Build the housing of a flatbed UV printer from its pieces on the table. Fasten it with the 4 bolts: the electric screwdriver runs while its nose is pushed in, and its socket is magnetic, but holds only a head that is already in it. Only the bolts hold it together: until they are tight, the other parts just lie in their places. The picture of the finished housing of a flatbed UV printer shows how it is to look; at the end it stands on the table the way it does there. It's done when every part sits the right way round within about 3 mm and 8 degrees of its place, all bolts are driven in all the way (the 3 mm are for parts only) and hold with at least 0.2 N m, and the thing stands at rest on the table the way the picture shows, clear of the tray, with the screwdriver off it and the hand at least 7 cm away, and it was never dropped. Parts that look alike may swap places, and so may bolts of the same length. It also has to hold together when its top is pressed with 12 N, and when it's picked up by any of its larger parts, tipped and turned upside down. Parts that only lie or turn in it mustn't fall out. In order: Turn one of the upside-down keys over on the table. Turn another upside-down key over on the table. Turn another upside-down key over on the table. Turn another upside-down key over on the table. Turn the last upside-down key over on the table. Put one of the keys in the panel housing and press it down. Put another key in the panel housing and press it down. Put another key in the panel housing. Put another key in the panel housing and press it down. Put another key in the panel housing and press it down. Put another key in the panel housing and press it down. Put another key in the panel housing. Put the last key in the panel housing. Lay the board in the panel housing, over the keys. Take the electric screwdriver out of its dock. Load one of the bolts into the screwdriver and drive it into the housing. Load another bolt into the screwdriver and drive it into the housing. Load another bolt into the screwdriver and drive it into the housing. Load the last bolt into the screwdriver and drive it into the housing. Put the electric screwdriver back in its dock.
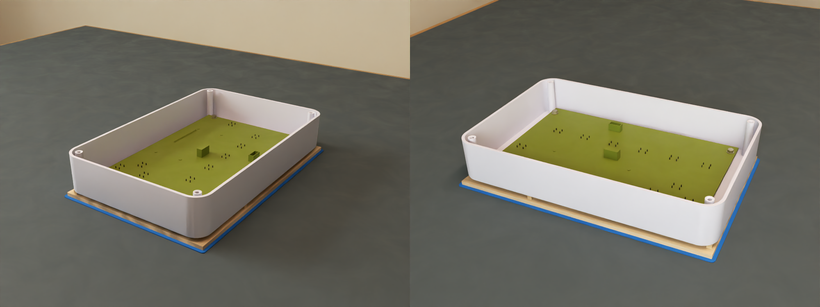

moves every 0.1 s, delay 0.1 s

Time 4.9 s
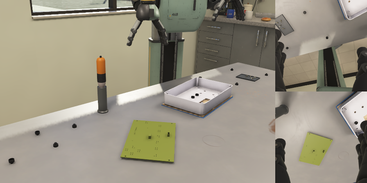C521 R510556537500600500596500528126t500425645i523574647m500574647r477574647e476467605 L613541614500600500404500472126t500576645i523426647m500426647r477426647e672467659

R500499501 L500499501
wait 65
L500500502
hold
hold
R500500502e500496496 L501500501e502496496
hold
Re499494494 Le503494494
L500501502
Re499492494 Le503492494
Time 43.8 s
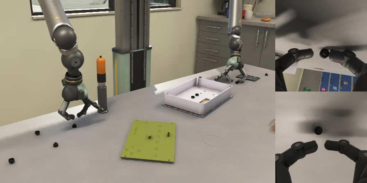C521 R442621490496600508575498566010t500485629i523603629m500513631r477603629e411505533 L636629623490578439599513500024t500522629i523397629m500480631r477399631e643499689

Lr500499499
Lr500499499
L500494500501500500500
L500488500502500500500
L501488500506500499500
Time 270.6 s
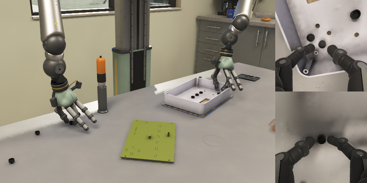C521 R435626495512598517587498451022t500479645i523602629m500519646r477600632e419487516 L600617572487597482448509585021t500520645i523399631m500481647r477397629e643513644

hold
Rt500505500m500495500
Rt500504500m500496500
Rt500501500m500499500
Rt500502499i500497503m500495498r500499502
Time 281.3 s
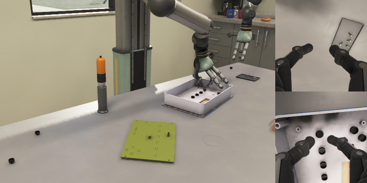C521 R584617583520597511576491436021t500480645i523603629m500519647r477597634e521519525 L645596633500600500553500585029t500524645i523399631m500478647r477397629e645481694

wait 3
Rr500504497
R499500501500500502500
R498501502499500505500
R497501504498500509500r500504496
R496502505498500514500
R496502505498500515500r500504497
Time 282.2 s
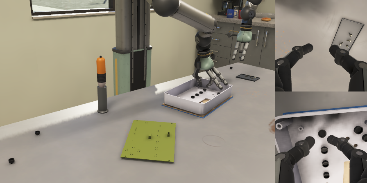C521 R583618584510599509577498436021t500480645i523603629m500519647r477600632e525519528 L645595633500600500553500585029t500524645i523399631m500478647r477397629e645481694

R496502504498499513500r500502498
R496502503499499509500r500503497
R497504501499500505500
R498505499
R498506498
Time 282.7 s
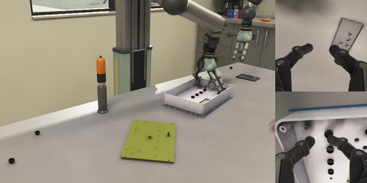C521 R582620585492599507576511436021t500480645i523603629m500518647r477602629e535518539 L645596633500600500553500585029t500524645i523399631m500478647r477397629e645481694

R498505499
R498503501
R498503503
R498503504
R498503504
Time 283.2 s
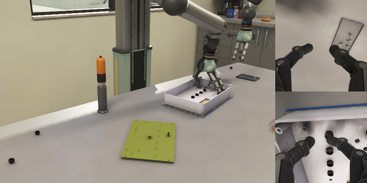C521 R582622585492600506576510436019t500480645i523603629m500517645r477603629e535519540 L645596633500600500553500585029t500524645i523399631m500478647r477397629e645481694

R498503503m500503502
R499498501e503496500
R500492499501500499500
R501489497501500495500
R500492496501500491500m500500499
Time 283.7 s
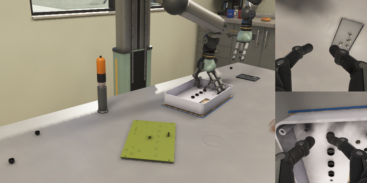C521 R582620585495600507577509436022t500480645i523603629m500519647r477603629e534518537 L645596633500600500553500585029t500524645i523399631m500478647r477397629e645481694

R500495495502501487500
R501497494502501485500
R501497495502500487500
R501498497502500490500
R501498498501500494500
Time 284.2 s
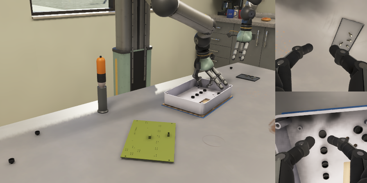C521 R583618583516598510576494436021t500480645i523603629m500519646r477603629e524519527 L645595633500600500553500585029t500524645i523399631m500478647r477397629e645481694

hold
hold
hold
hold
hold
hold
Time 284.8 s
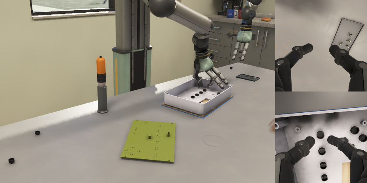C521 R584618583519598510576492436021t500480645i523603629m500519646r477603629e522519525 L645596633500600500553500585029t500524645i523399631m500478647r477397629e645481694

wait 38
L498499500
R499492500 L491501502
R499481500t500499500m500501500 L481505504500501500500
R495470497e501485489 L469509506
R489462493 L459512507499502500500
R478471483t500499500 L452514509
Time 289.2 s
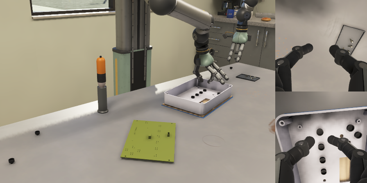C521 R583611582520598510576492436022t500479645i523603629m500519646r477603629e522516522 L637598634500600500554500584029t500524645i523399631m500478647r477397629e644482694

R467488472499500501500e473489474 L450515510500502500500
R460499466499500502500 L449516509500502501500e502512491
R459502465 L450515508499502501500
R460503465500500502500 L450516509499502500500
R460504467499500502500m500501500 L452516511499502500500
